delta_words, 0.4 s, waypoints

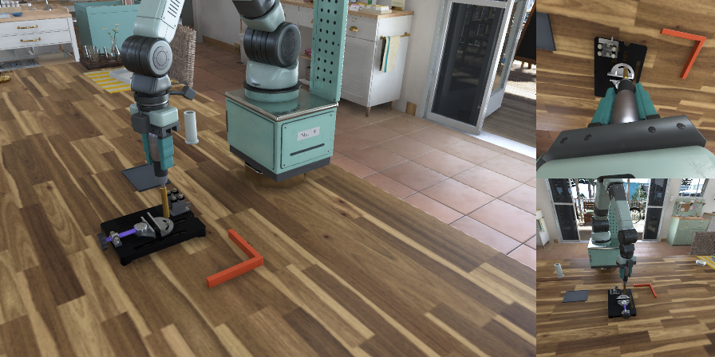R -232 415 850, 0 100 0, 81 0 -58, 34. Camera 613, 0 47 88, 100 -1 0

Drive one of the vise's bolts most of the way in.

R left 33 up 14 near 15 cw 1 close 34
